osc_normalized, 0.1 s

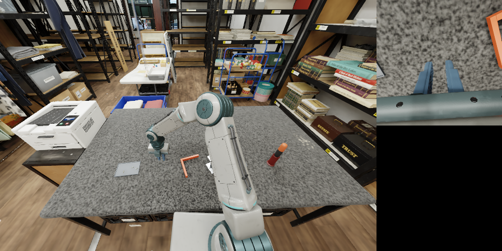R 453 331 104, 0 -1 -100, -3 -100 1, 19. Base. Camera 8 153 764, 75 2 -66, 3 -100 0

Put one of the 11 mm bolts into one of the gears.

[-0.007, 0.137, -0.022, 0.012, 0.002, 0.017, 0.65, 0.000, 0.000, 0.000]
